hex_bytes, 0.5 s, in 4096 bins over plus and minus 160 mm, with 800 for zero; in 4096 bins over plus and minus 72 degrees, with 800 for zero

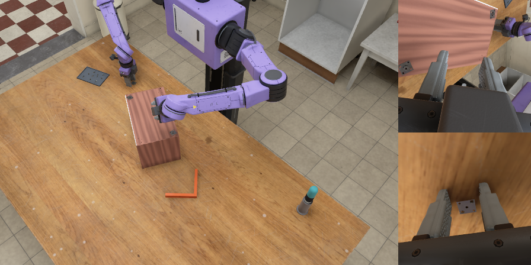R -366 1350 1315, 0 100 0, 32 0 95, 39. L -165 1047 866, -41 73 54, -20 -65 73, 44. Base. Camera 2122, 0 81 59, 100 0 0

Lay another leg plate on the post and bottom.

800800800800800800AA4800800800800800800886800800800
